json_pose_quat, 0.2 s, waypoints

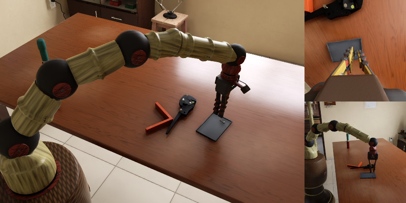R 803 -92 62, -1 3 -100, 97 22 0, 16. Base. Camera 56 -720 901, 41 64 -65, 84 -54 0
{"arm": {"position": [0.803, -0.092, 0.062], "rotation": [0.014, -0.623, -0.782, -0.008], "gripper": 0.016}, "base": [0.000, 0.000, 0.000]}

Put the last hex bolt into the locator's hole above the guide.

{"arm": {"position": [0.803, -0.092, 0.061], "rotation": [0.014, -0.624, -0.781, -0.008]}}
